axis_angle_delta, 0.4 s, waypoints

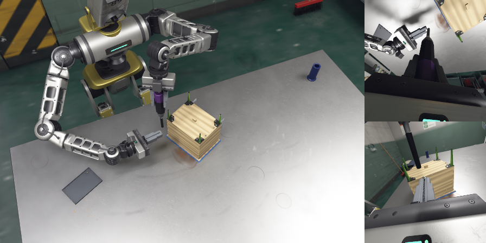R 457 -16 934, -1 100 -9, 100 1 0, 2. L 456 1 1132, 24 -18 -95, 62 78 1, 34. Base. Camera 1176 -326 2148, -49 29 -82, 52 85 -1

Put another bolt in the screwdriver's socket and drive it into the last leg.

right position: -0.1 -0.1 0.1; rotation: -0.57 0.60 -0.56 0.9; gripper: 0.0
left position: 1.1 -1.6 0.6; rotation: -0.16 -0.27 0.95 0.9; gripper: 2.4
base: 0.0 0.0 0.0
